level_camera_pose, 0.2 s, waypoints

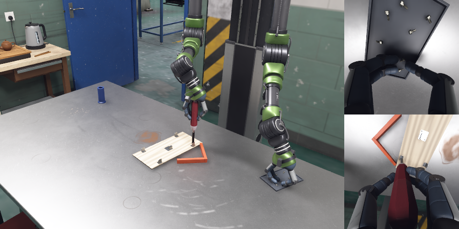R 112 674 1283, 0 100 -1, -89 0 45, 19, tips 0 -18 145, 12 18 146, -12 17 146. L 441 832 1015, 0 100 -5, 68 -3 -73, 12, tips 0 15 130, 12 -14 130, -12 -14 130. Base. Camera 836, 1 46 89, 100 -2 0
R528669571500600499411500545019t500500500i500500500m500500500 L610708504500600495568497427012t500500500i500500500m500500500 B500500500

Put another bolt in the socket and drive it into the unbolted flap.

R529668571500600500411500545004t500518493i500483494m500484493 L610709504499600496568498427016t500504504
